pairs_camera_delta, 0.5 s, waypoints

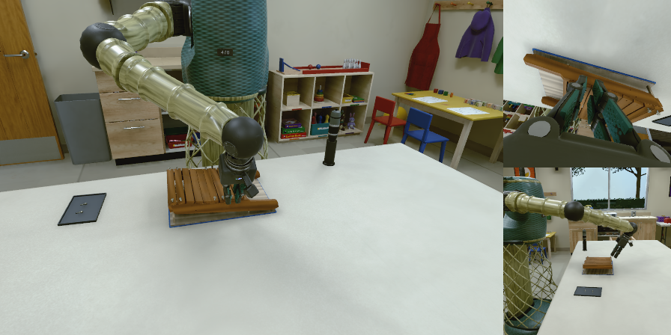R -51 67 811, -14 55 82, -97 8 -22, 13. Base. Camera 517, 2 -89 -45

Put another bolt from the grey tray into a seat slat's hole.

position x=-77 y=-36 z=-14 rotation rx=-7.2 ry=+5.3 rz=+12.1 grip=-2 | base forward=+0 left=+0 turn_left=+0.0
